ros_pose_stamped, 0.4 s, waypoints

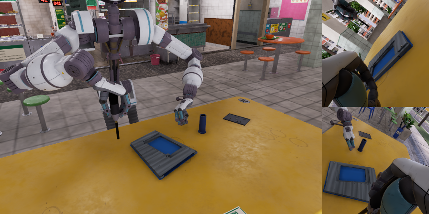R 678 -186 1050, -4 -3 -100, 17 98 -4, 24, tips 20 31 153, 34 74 154, 9 77 154. L 530 238 799, 50 -13 -86, -43 82 -37, 0, tips 24 -50 132, 28 -66 134, 9 -55 81. Base. Camera 1529 -368 1458, -83 38 -42, 43 90 -3
right_pose: {position: {x: 0.6777, y: -0.1861, z: 1.0504}, orientation: {x: -0.086, y: -0.996, z: 0.017, w: 0.017}}
right_gripper: {position: 0.0244}
right_thumb: {thumb_x: 0.0203, thumb_y: 0.0307, thumb_z: 0.1525}
right_index: {index_x: 0.0337, index_y: 0.0739, index_z: 0.1540}
right_middle: {middle_x: 0.0085, middle_y: 0.0770, middle_z: 0.1541}
left_pose: {position: {x: 0.5301, y: 0.2376, z: 0.7994}, orientation: {x: -0.265, y: 0.926, z: -0.136, w: 0.232}}
left_gripper: {position: 0.0000}
left_thumb: {thumb_x: 0.0243, thumb_y: -0.0499, thumb_z: 0.1323}
left_index: {index_x: 0.0277, index_y: -0.0664, index_z: 0.1343}
left_middle: {middle_x: 0.0089, middle_y: -0.0549, middle_z: 0.0810}
base: {forward: 0.0000, left: 0.0000, turn_left: 0.000}

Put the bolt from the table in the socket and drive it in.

right_pose: {position: {x: 0.6778, y: -0.1853, z: 1.0513}, orientation: {x: -0.089, y: -0.996, z: 0.017, w: 0.017}}
right_gripper: {position: 0.0101}
right_thumb: {thumb_x: 0.0243, thumb_y: 0.0597, thumb_z: 0.1435}
right_index: {index_x: 0.0306, index_y: 0.0570, index_z: 0.1471}
right_middle: {middle_x: 0.0074, middle_y: 0.0591, middle_z: 0.1452}
left_pose: {position: {x: 0.5228, y: 0.2344, z: 0.8007}, orientation: {x: -0.207, y: 0.933, z: -0.149, w: 0.254}}
left_gripper: {position: 0.0006}
left_thumb: {thumb_x: 0.0243, thumb_y: -0.0509, thumb_z: 0.1315}
left_index: {index_x: 0.0277, index_y: -0.0644, index_z: 0.1343}
left_middle: {middle_x: 0.0089, middle_y: -0.0549, middle_z: 0.0815}
base: {forward: 0.0009, left: -0.0005, turn_left: 0.000}
